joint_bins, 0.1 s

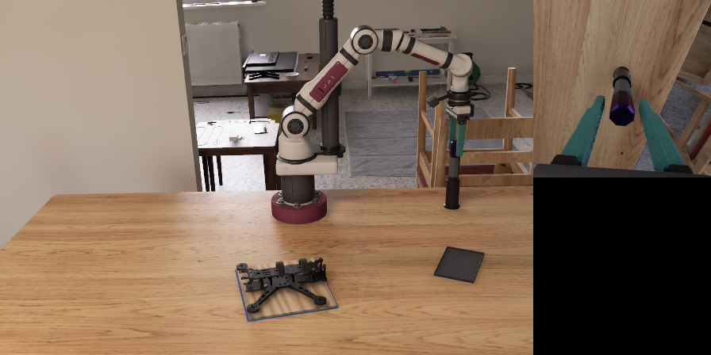R joints -93 35 79 -22 78 -31, -24 463 187, 0 0 -100, -98 -20 0, 46. Camera 1703 94 830, -92 -10 -38, -9 99 -6

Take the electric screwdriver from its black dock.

128 131 131 131 120 130 147
